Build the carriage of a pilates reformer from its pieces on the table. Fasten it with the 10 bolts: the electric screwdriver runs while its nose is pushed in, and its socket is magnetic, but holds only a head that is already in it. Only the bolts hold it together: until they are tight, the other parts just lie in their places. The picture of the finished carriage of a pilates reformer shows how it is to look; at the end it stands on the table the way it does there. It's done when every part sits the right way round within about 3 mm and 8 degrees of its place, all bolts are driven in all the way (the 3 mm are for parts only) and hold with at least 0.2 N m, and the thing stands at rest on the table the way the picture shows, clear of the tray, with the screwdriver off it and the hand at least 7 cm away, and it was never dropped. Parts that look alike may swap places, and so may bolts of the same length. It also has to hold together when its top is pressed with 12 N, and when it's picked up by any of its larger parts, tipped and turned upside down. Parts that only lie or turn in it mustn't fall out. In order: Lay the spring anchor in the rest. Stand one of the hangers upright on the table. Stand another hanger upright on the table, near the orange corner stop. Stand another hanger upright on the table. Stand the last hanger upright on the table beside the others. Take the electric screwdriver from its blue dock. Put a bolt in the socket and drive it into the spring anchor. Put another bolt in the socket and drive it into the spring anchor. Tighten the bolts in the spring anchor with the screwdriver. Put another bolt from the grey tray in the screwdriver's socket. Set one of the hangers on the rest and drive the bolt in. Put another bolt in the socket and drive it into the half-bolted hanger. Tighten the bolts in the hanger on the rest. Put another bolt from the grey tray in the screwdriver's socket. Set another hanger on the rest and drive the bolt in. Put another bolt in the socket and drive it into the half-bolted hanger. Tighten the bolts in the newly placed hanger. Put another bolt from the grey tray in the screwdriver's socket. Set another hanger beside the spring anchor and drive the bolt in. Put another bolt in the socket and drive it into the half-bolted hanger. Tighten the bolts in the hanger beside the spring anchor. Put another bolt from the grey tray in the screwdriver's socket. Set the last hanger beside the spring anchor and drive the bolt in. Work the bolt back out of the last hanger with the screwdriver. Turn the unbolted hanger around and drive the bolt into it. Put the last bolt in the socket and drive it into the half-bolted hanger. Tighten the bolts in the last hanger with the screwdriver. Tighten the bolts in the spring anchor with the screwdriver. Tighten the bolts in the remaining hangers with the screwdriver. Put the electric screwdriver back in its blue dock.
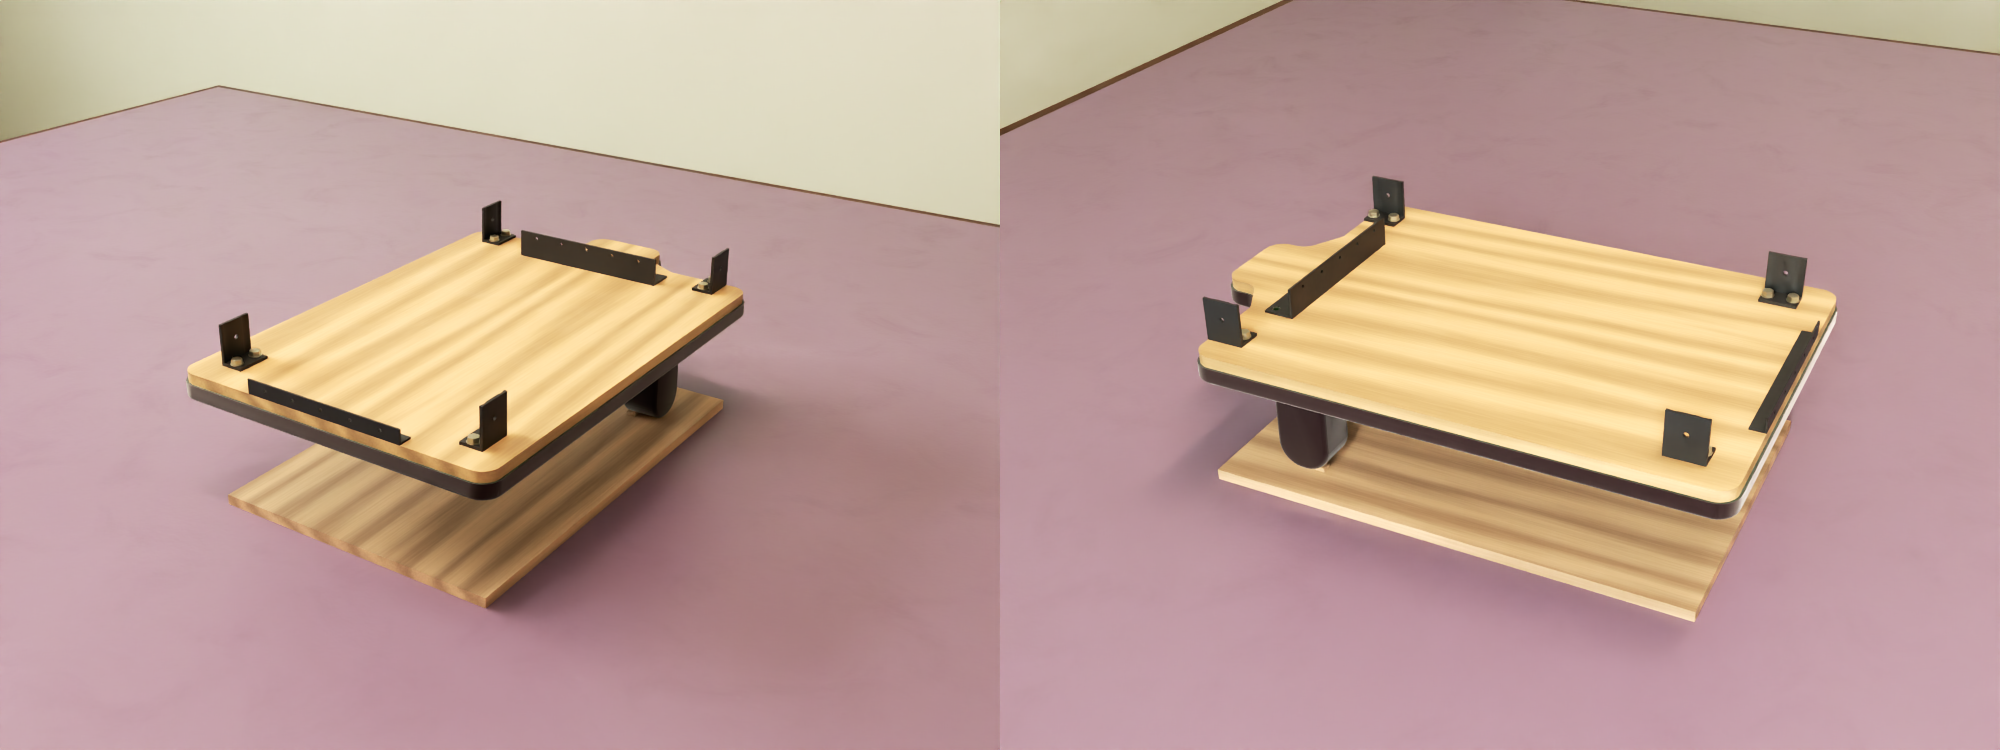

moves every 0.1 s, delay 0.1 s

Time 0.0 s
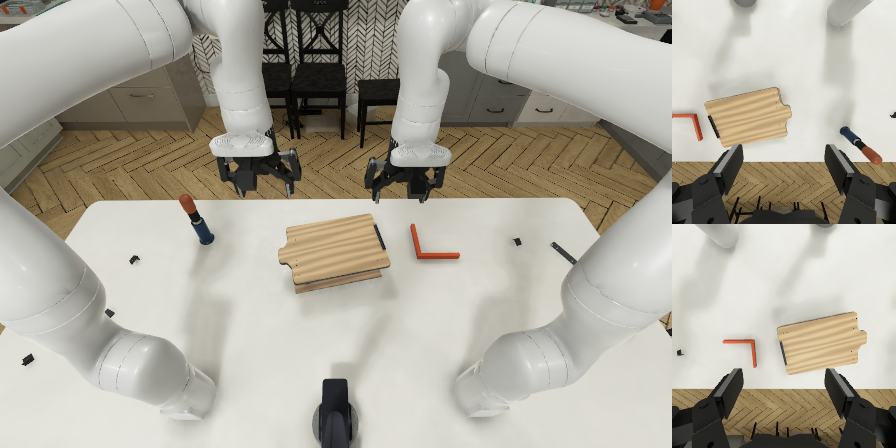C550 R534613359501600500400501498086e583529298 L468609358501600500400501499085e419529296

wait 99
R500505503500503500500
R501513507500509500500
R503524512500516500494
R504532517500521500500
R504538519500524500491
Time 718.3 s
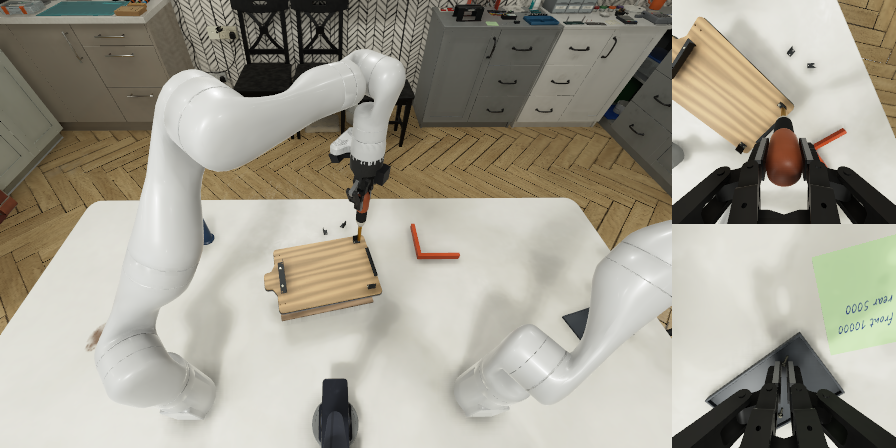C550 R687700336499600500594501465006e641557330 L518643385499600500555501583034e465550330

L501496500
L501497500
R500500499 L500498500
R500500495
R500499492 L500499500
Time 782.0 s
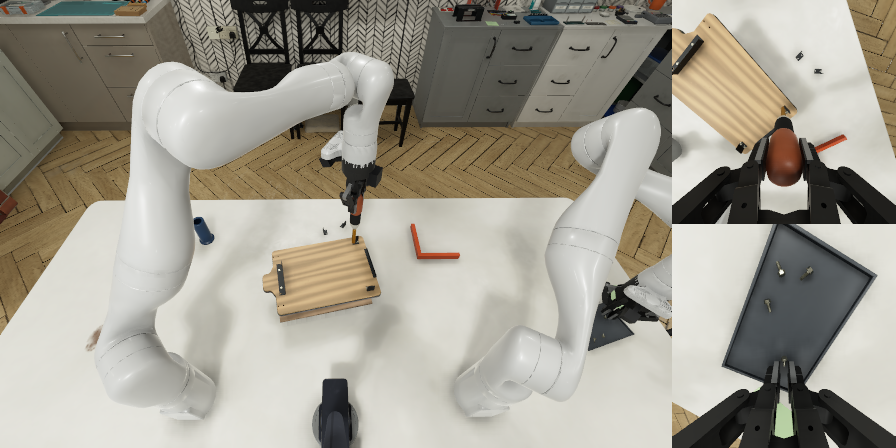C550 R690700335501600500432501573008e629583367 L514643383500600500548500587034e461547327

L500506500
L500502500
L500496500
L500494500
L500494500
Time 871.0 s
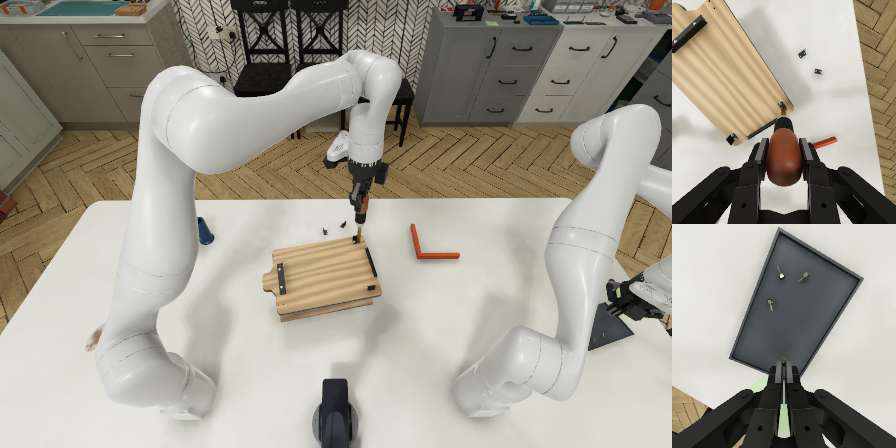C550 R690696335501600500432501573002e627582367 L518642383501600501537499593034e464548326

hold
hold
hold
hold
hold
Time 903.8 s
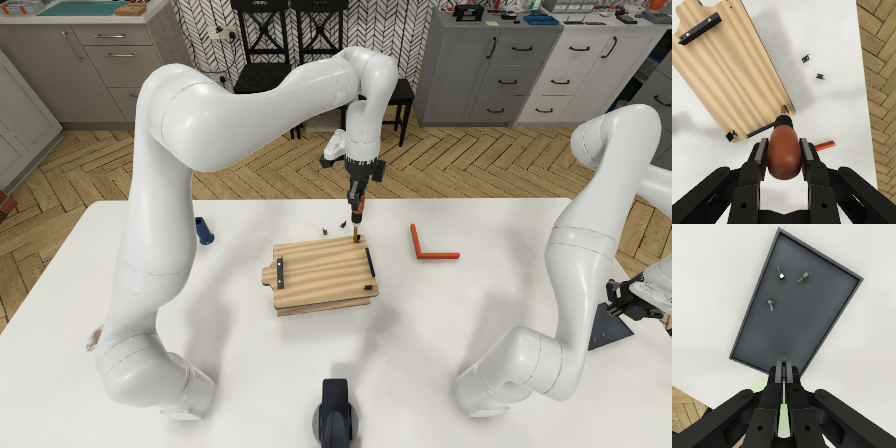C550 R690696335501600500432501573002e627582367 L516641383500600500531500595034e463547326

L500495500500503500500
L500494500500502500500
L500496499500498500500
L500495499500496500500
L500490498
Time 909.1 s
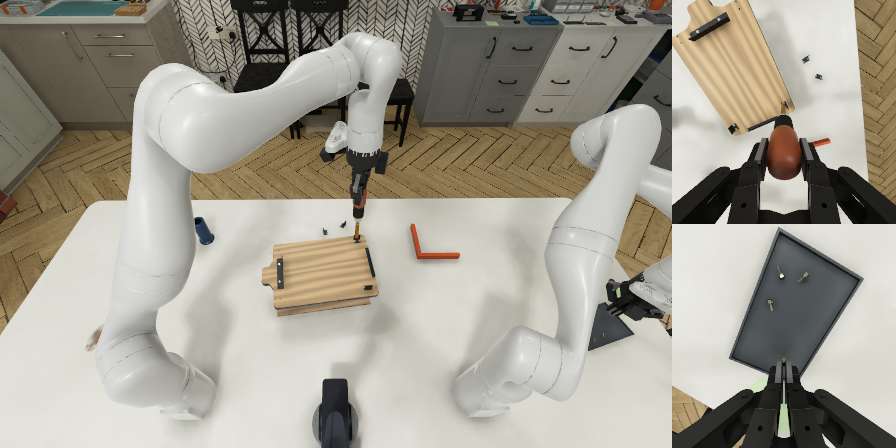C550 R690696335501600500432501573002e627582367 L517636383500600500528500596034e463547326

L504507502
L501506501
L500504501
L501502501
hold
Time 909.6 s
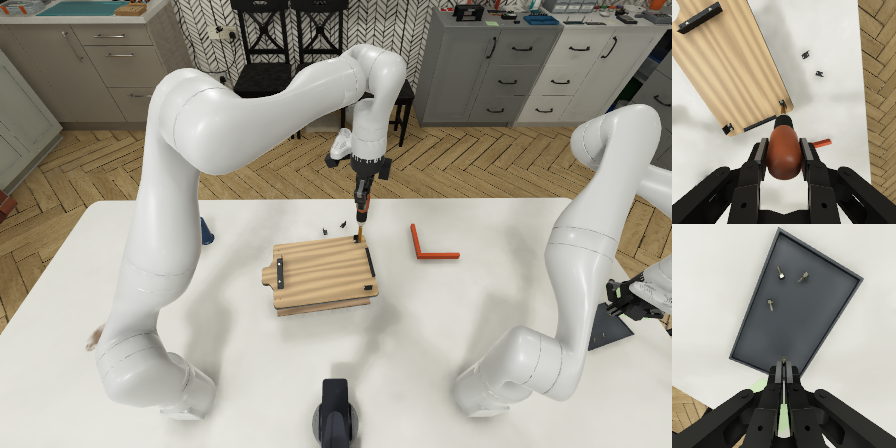C550 R690696335501600500432501573002e627582367 L519640383500600500528500596034e465549327

hold
L500500500
L499500500
hold
hold
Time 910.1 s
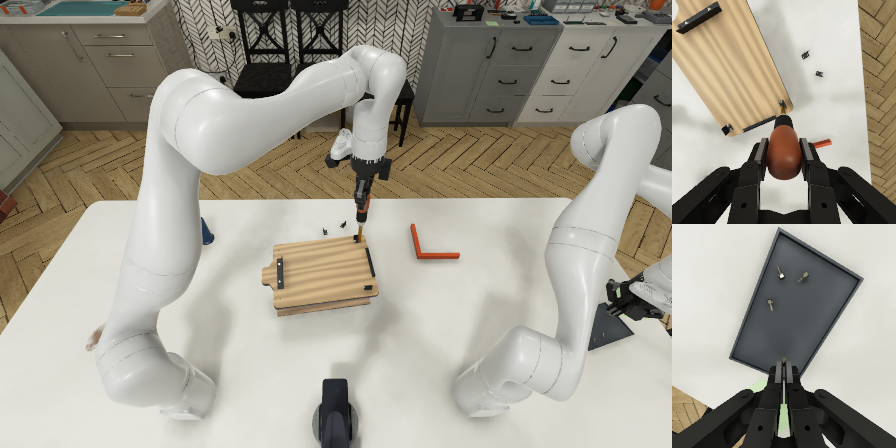C550 R690696335501600500432501573002e627582367 L519640383500600500528500596034e465549327

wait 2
L500504500
L500508500
L500509500
hold
L500503500
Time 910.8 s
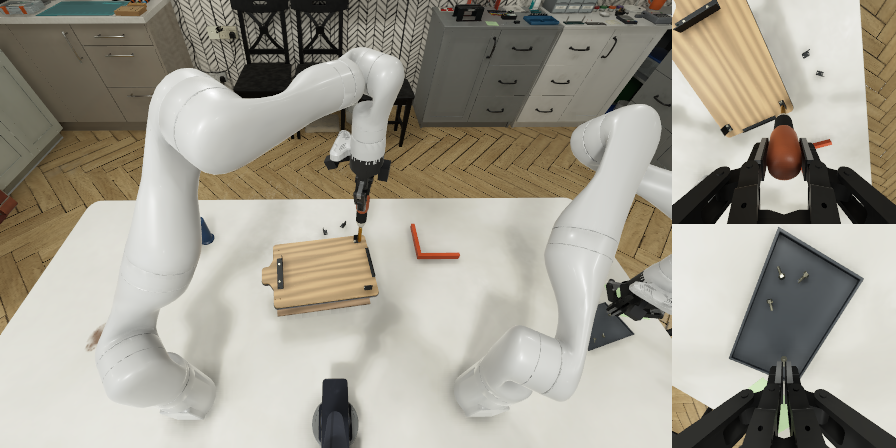C550 R690696335501600500432501573002e627582367 L519641384501600500527500596034e465549327

L500500500
L500498501
L500498501
hold
hold
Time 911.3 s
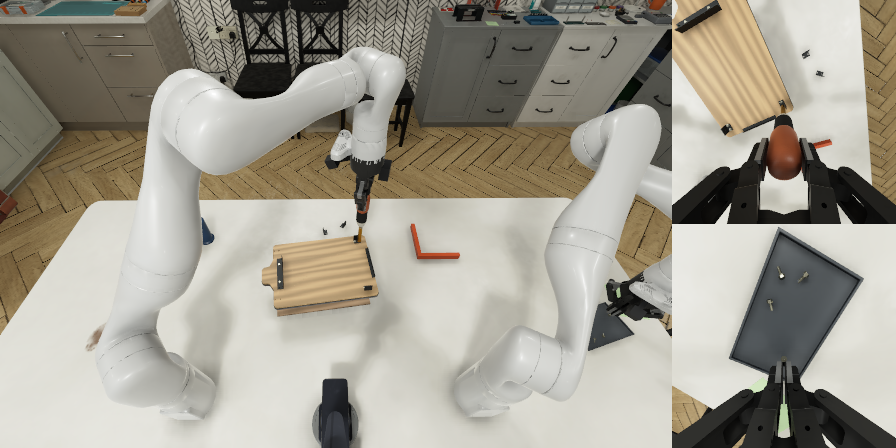C550 R690696335501600500432501573002e627582367 L519641383500600500528500596034e465549327

L500498500
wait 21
L500502500
L500506500
L500508500
hold
L501503500
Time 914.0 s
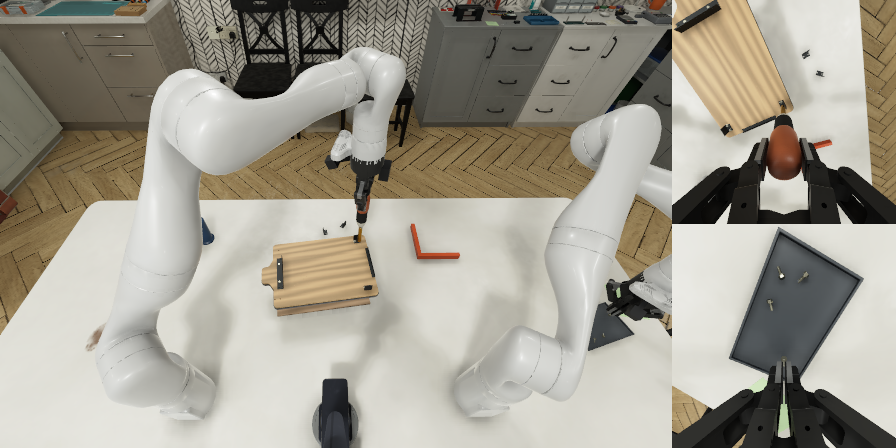C550 R690696335501600500432501573002e627582367 L519641383500600500528500596034e465549327

L501500500
L500499500
L500499500
L500498500
hold
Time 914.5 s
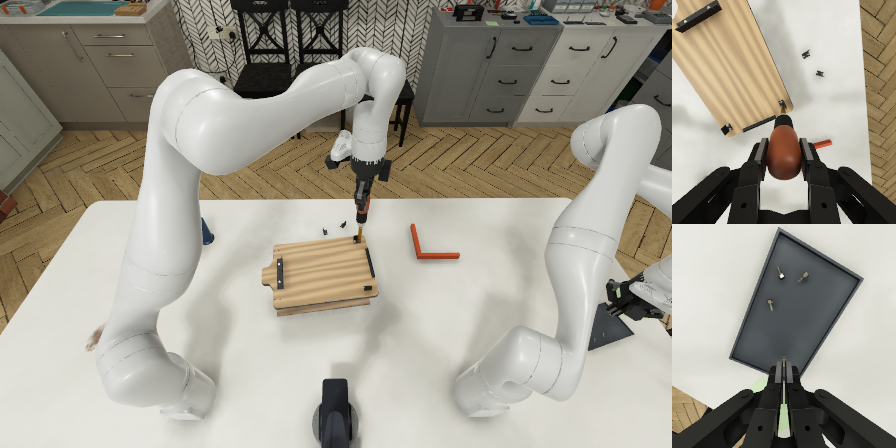C550 R690696335501600500432501573002e627582367 L519641383500600500528500596034e465549327

hold
hold
hold
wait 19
L500500500501498500500
L500499500501496500500
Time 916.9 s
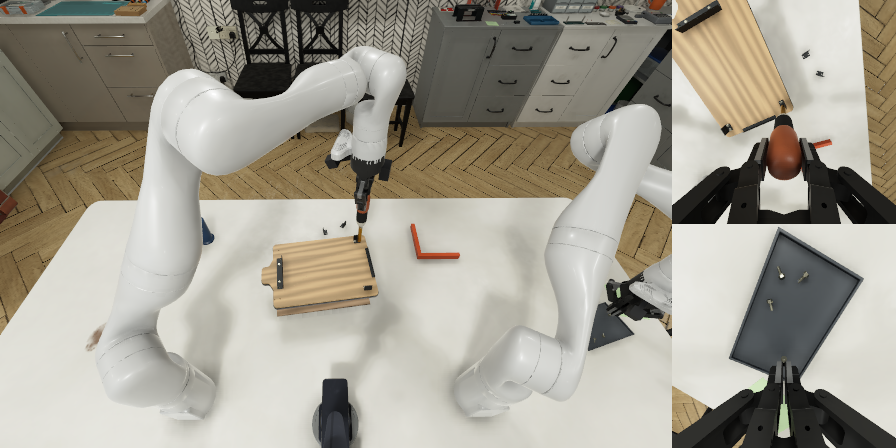C550 R690696335501600500432501573002e627582367 L519641383500600500527500596034e465549327

L500499500500496500500
L500498500500496500500
L500497500500500500500
L500496500500503500500
L500494500500501500500
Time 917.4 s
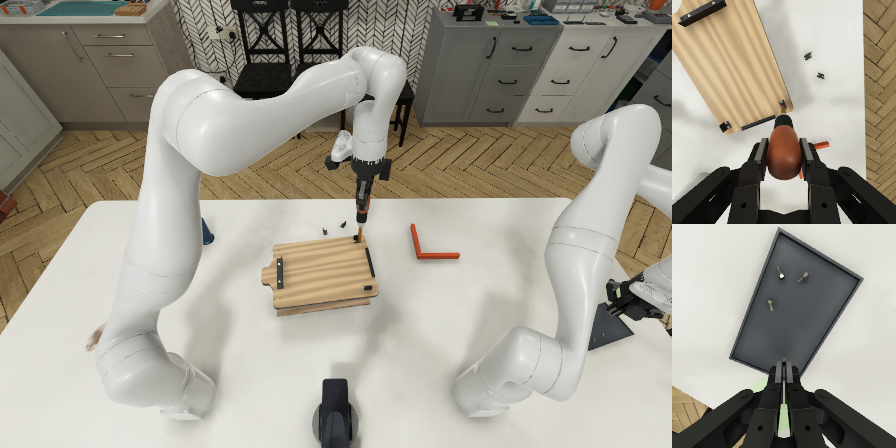C550 R690696335501600500432501573002e627582367 L519641383500600500524500597034e465549327

L500494501500497500500
L500496501
hold
hold
hold
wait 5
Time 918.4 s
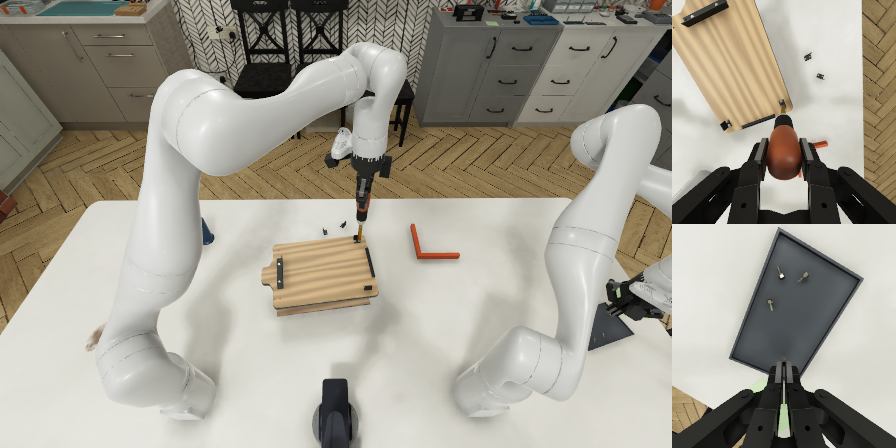C550 R690696335501600500432501573002e627582367 L519639383500600500522500598034e465549327

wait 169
R500494500 L500494500
R500486500 L500487499
R494481501501493502500 L500479499
R485482502502482504500 L501475498
R478487503502474506500 L505473490500505500500
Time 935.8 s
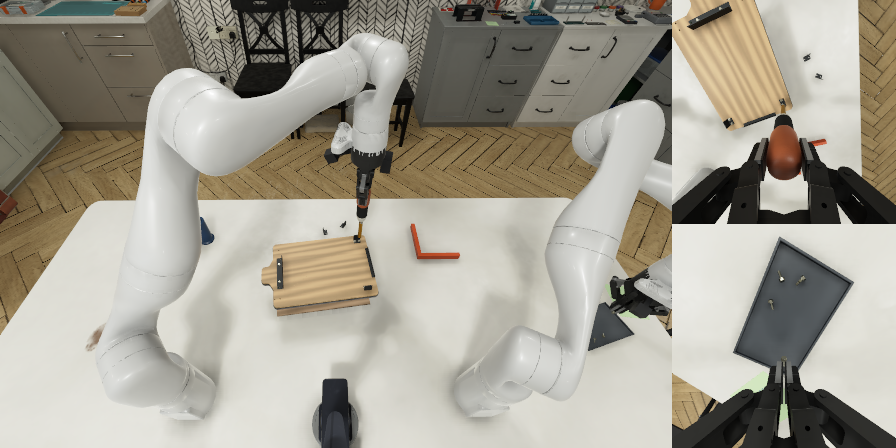C550 R689691335500600500429500571002e626578365 L519634383500600500522500598034e465548326

R474492504502471507500 L512473479500512500500
R472497504503470508500 L520475468500519500500
R473496504503469507500e496488492 L523478462500523500500
R472497504503469507500 L525479459500525500500
R471497506503469508500 L525478458500525500500
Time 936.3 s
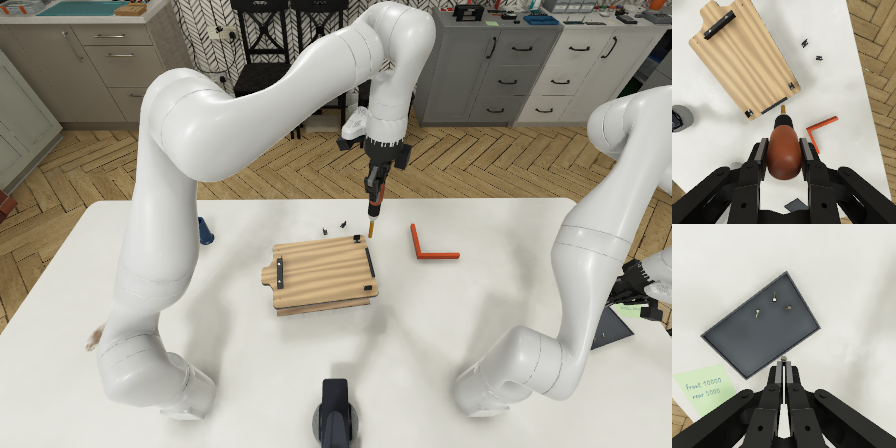C550 R675687337487599502404487525002e623569359 L526621371500600500545500589034e465546321

R472497504503470508500 L524481459500525500500
R472497504504470507500 L521485461500524500500
R472496503505470507500 L515495471500517500500
R471496503506470508500 L508507485500508500500
R472496503507470508500 L501512496
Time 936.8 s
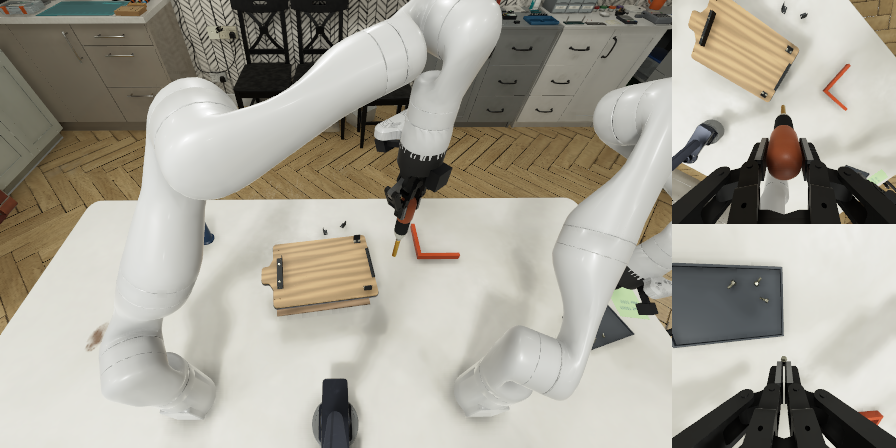C550 R660685339474597498409475468002e620562355 L537613351500600501578499562034e469546314

R472495503507471508500 L500507500499500499500
R472495504508471508500
R472495504509471509500
R472496504510472509500
R473496504510472509500e500495494
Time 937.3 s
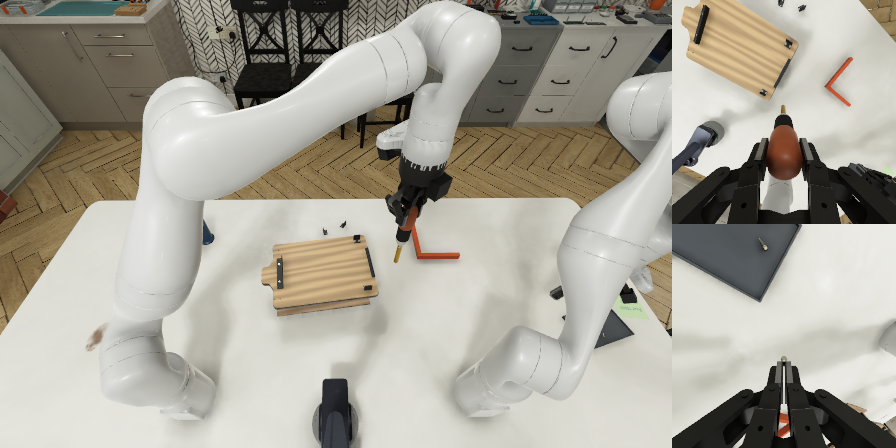C550 R646682341462592494444472422002e618556349 L538616350501600500579499561034e468545314

R472496503511472510500
R472496502512473510500
R473496502512473511500
R473496504513473511500
R474496505514474510500
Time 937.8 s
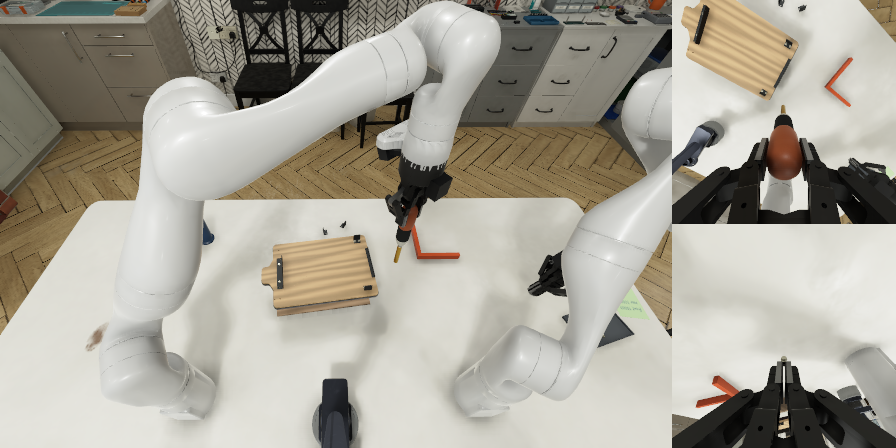C550 R631680342450586490496486401002e619554345 L538616350501600500579499561034e468545314

R473495503514475511500
R472495503515475511500
R471495504516475511500
R471495505517476511500
R472495504517476512500
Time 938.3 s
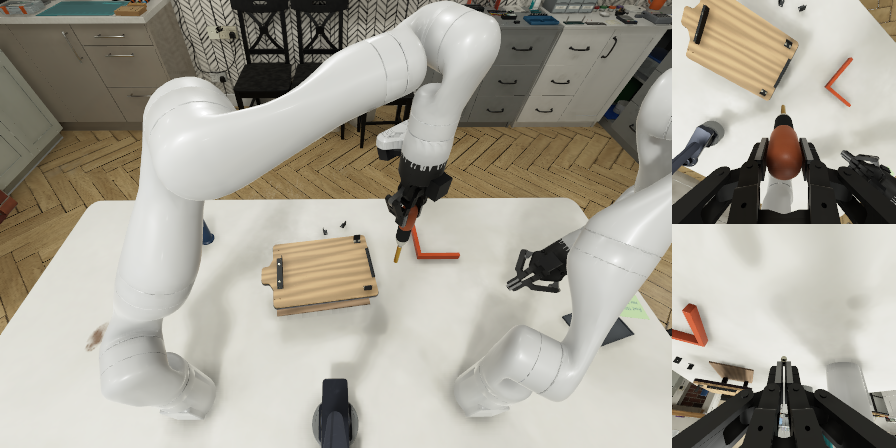C550 R618678344440579486539513409002e621552341 L538616350501600500579499561034e468545314

R473496504518477512500
R473497503518478512500
R473497502519478512500
R473496502519479513500
R473495503520480513500
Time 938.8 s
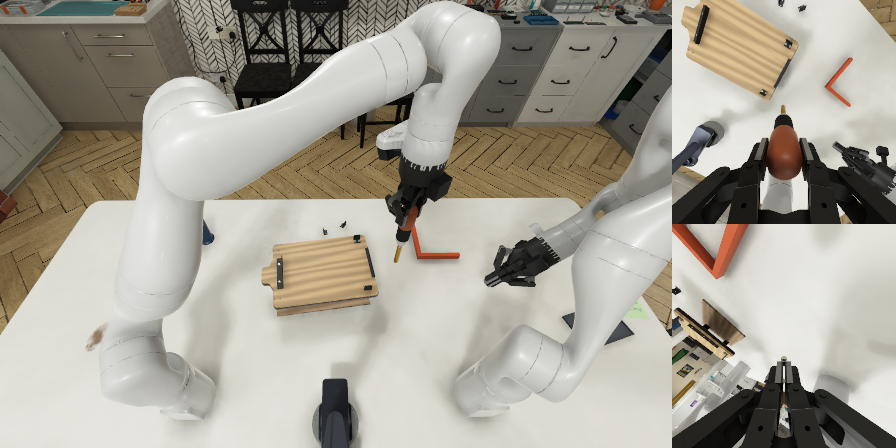C550 R602676347431570482567553448002e624552339 L538616350501600500579499561034e468545314

R473495503520480513500
R473495503521480513500e508505502
R472496502521481514500
R472496503522482514500
R473496504523483514500
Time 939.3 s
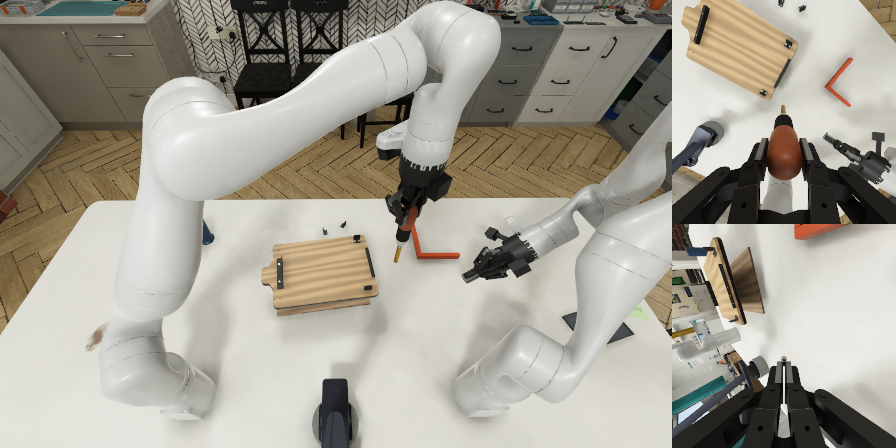C550 R589674348423560479563577493002e629555339 L538616350501600500579499561034e468545314

R473495505523483513500
R473496504523484513500
R472496504524484514500
R473496504524485514500
R474495505524486514500
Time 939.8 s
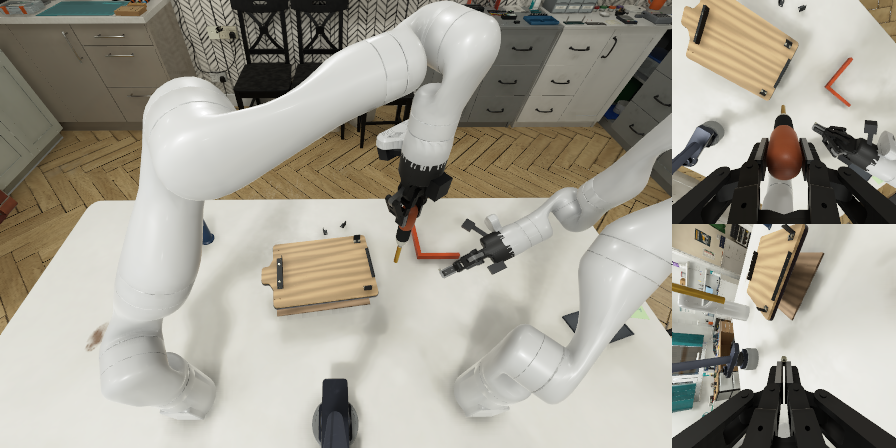C550 R572672351416549476532580550002e636560340 L538616350501600500579499561034e468545314

R474495504524487515500
R473496504525488515500
R473496505525488515500
R473496504525488515500
R473496504525489515500
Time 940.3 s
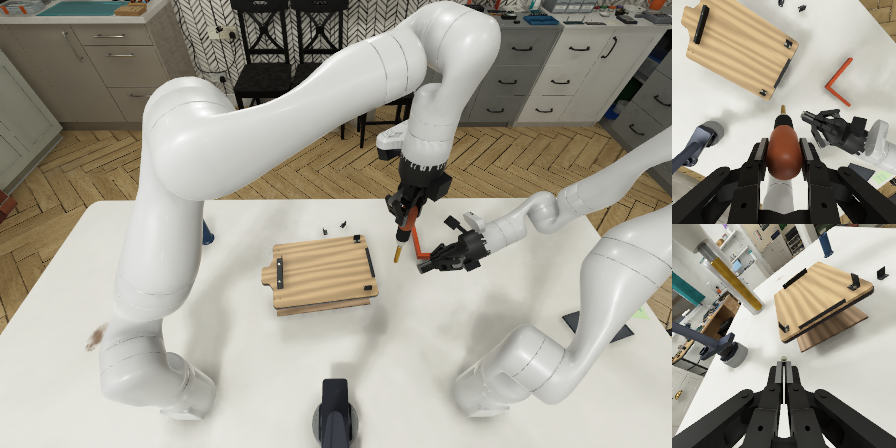C550 R559670353411538474500556583002e645569343 L538616350501600500579499561034e468545314

R473495503525489515500
R473495503525488515500
R478493503520490513500e505521512
R486491502513494509500
R493491501507497504500
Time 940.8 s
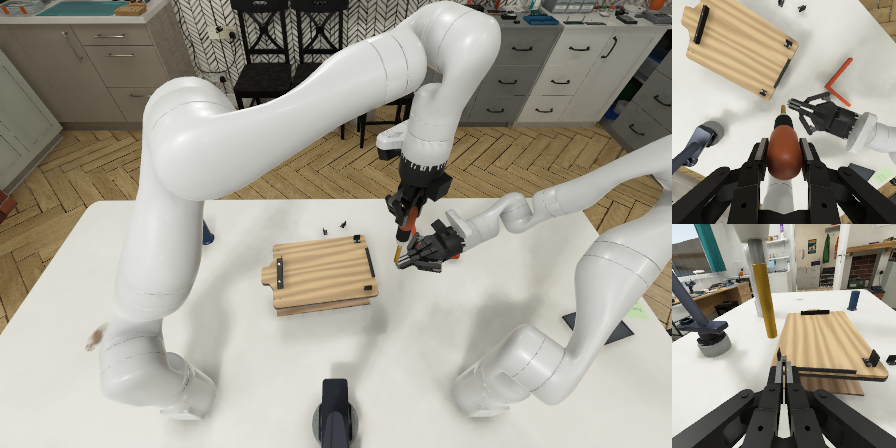C550 R544667355409526468469507595002e651583350 L538616350501600500579499561034e468545314

hold
hold
hold
hold
hold
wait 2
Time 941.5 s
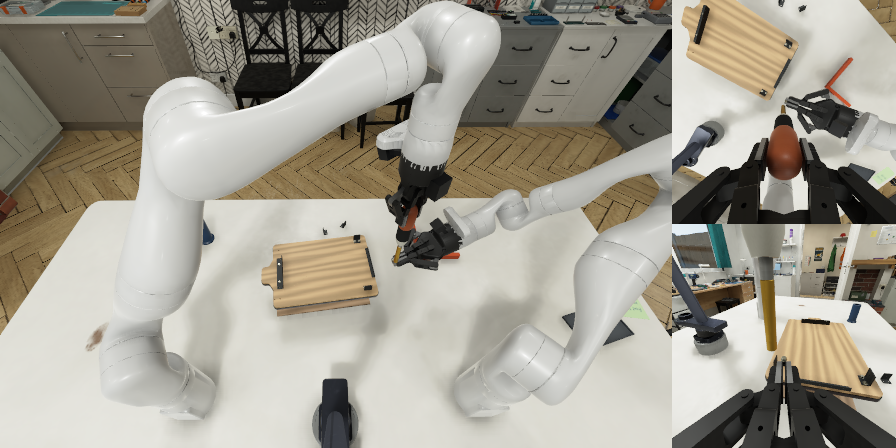C550 R542665356409524467466500594002e651583350 L538616350501600500579499561034e468545314

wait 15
L500500502
L499502506
L499505508
L499506507
L500505503500505500500
L500503502500514500500
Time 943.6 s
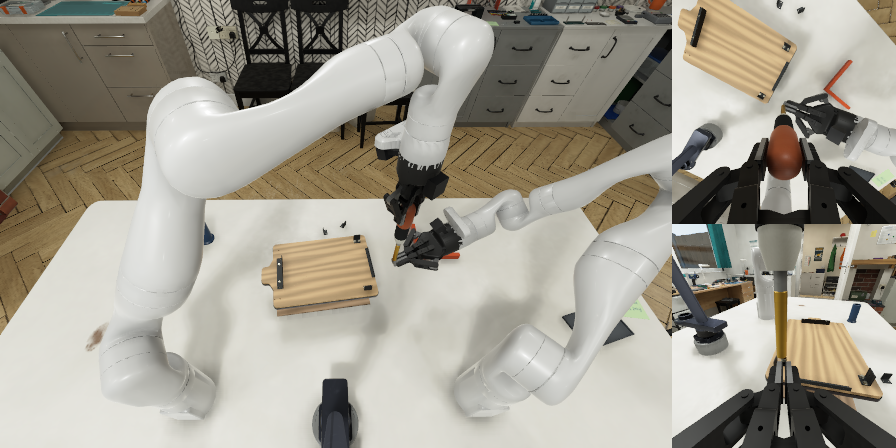C550 R542665356409524467466500594002e651583350 L537618353501600500580499561034e468546316

L500501501500521500500
L500501501500523500500
L500500500500524500500
L501500500500524500500
R500499500500500501500 L500500501500523500500
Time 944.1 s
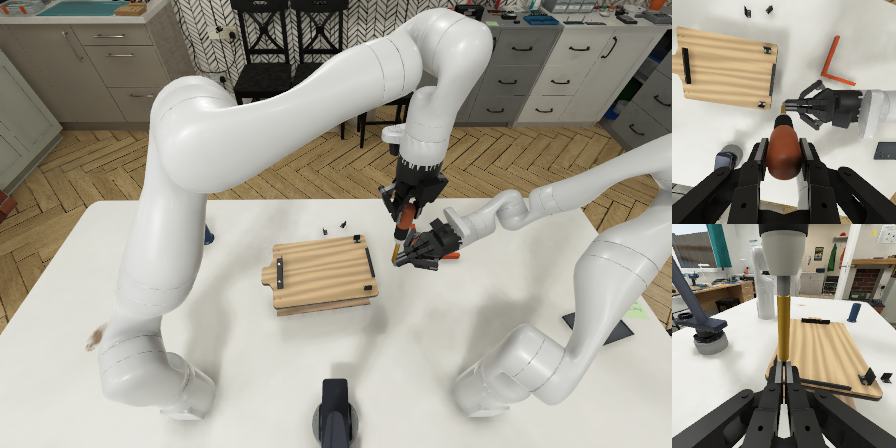C550 R542665356409525467466500594002e651583350 L537619354501600500597499525034e468546318

L500500501500523500500
L499500501500523500500
L499500499500523500500
L499501500500523500500
L500500499500523500500
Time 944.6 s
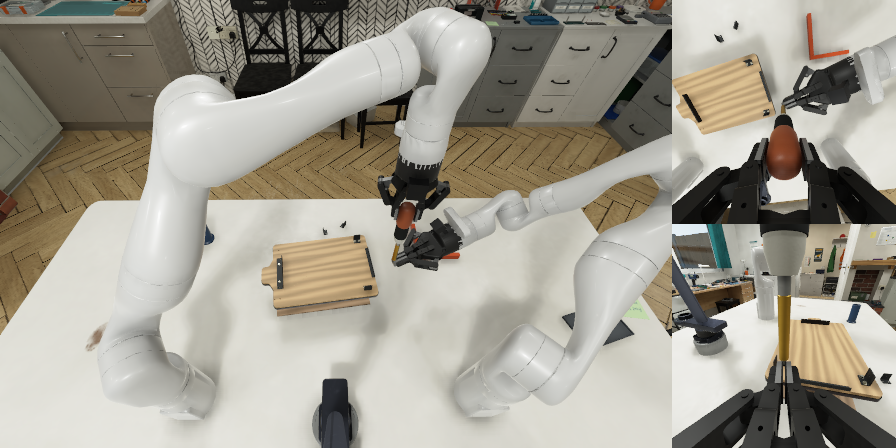C550 R542665356409524467466499594002e651584350 L537619354501600499598499482034e467547320

L501500500500523500500
L501500500500523500500
L501500501500523500500
L500499500500523500500
L500500500500523499500
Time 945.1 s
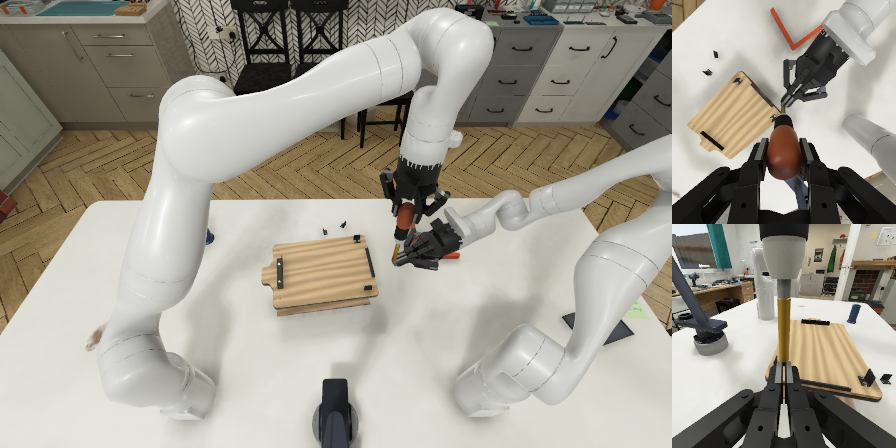C550 R542664356409524467466499594002e651584350 L538619354500600499582500442034e467548323

L500500500500523499500
L500499500500515500500
L501500501500501500500
L500499500500494500500
L500499500
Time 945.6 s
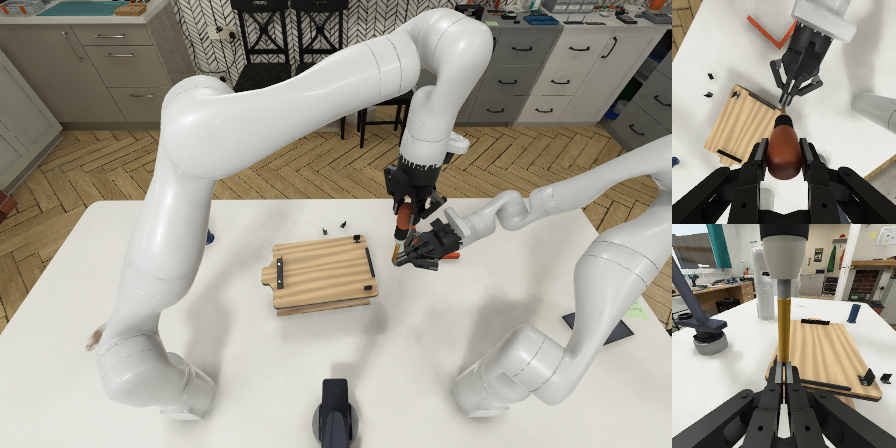C550 R542665356409524467466499594002e651584350 L538619355500600499566499425034e466548324

hold
hold
hold
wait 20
R500500500500500500507
hold
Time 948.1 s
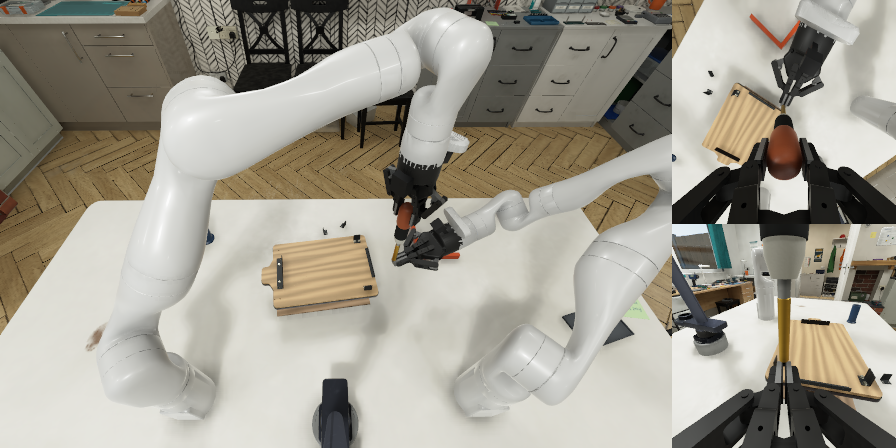C550 R542665356409524467466499594002e651584350 L538619355500600499568499426034e466548324

hold
hold
hold
R505499502 L499494500
R513498505 L497487500
R508497513506495497500 L484486502
